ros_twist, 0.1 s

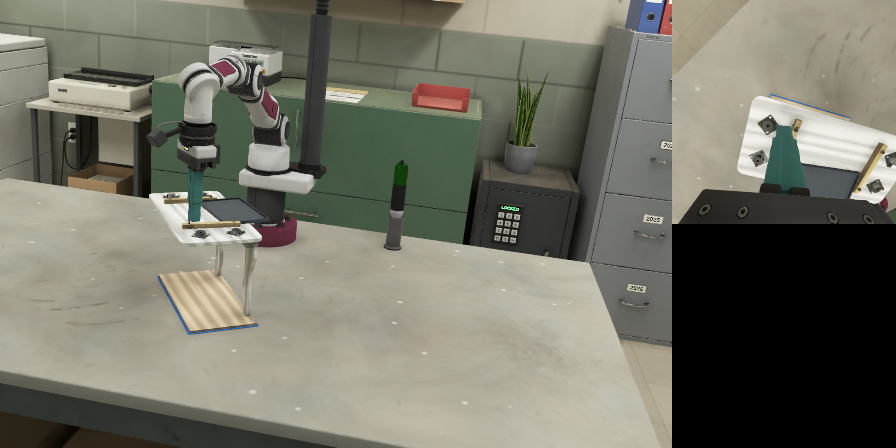R 538 7 225, -1 -1 -100, -68 -73 2, 0. Camera 1778 473 669, -94 -15 -32, -19 98 9

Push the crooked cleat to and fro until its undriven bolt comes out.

twist: {linear: {x: 0.005, y: 0.004, z: -0.044}, angular: {x: 0.00, y: 0.00, z: 0.00}}
gripper: {position: 0.001}
